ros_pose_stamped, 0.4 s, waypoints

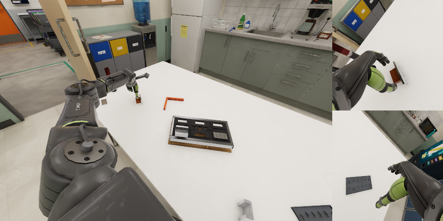R 484 -326 263, 1 0 -100, 98 18 1, 96, tips 15 -12 123, 21 106 124, 4 106 125, -13 107 122, -28 104 102. L 457 735 66, 5 -3 -100, -49 -87 0, 66, tips 15 -6 125, 23 -87 125, 6 -87 125, -10 -40 66, -21 -39 59. Base. Head 45 42. Camera 81 60 580, 52 53 -67, 71 -71 0
right_pose: {position: {x: 0.4839, y: -0.3260, z: 0.2627}, orientation: {x: 0.642, y: 0.767, z: 0.002, w: 0.003}}
right_gripper: {position: 0.0960}
right_thumb: {thumb_x: 0.0151, thumb_y: -0.0120, thumb_z: 0.1231}
right_index: {index_x: 0.0211, index_y: 0.1057, index_z: 0.1242}
right_middle: {middle_x: 0.0040, middle_y: 0.1062, middle_z: 0.1253}
right_ring: {ring_x: -0.0125, ring_y: 0.1067, ring_z: 0.1216}
right_little: {little_x: -0.0281, little_y: 0.1044, little_z: 0.1022}
left_pose: {position: {x: 0.4574, y: 0.7345, z: 0.0661}, orientation: {x: 0.968, y: -0.250, z: 0.026, w: 0.008}}
left_gripper: {position: 0.0661}
left_thumb: {thumb_x: 0.0151, thumb_y: -0.0062, thumb_z: 0.1245}
left_index: {index_x: 0.0234, index_y: -0.0871, index_z: 0.1254}
left_middle: {middle_x: 0.0064, middle_y: -0.0874, middle_z: 0.1252}
left_ring: {ring_x: -0.0099, ring_y: -0.0401, ring_z: 0.0659}
left_little: {little_x: -0.0211, little_y: -0.0388, little_z: 0.0595}
base: {forward: 0.0000, left: 0.0000, turn_left: 0.000}
head: {pan: 0.787, tilt: 0.733}

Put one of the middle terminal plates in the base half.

right_pose: {position: {x: 0.4839, y: -0.3258, z: 0.2627}, orientation: {x: 0.642, y: 0.767, z: 0.002, w: 0.003}}
right_thumb: {thumb_x: 0.0149, thumb_y: -0.0119, thumb_z: 0.1231}
right_middle: {middle_x: 0.0039, middle_y: 0.1062, middle_z: 0.1253}
right_ring: {ring_x: -0.0126, ring_y: 0.1067, ring_z: 0.1216}
right_little: {little_x: -0.0282, little_y: 0.1043, little_z: 0.1022}
left_pose: {position: {x: 0.4588, y: 0.7360, z: 0.0160}, orientation: {x: 0.968, y: -0.250, z: 0.026, w: 0.008}}
left_gripper: {position: 0.0652}
left_thumb: {thumb_x: 0.0152, thumb_y: -0.0061, thumb_z: 0.1245}
left_index: {index_x: 0.0234, index_y: -0.0873, index_z: 0.1254}
left_middle: {middle_x: 0.0063, middle_y: -0.0871, middle_z: 0.1253}
left_ring: {ring_x: -0.0099, ring_y: -0.0401, ring_z: 0.0660}
left_little: {little_x: -0.0213, little_y: -0.0389, little_z: 0.0598}
base: {forward: 0.0002, left: -0.0001, turn_left: 0.000}
head: {pan: 0.785, tilt: 0.733}
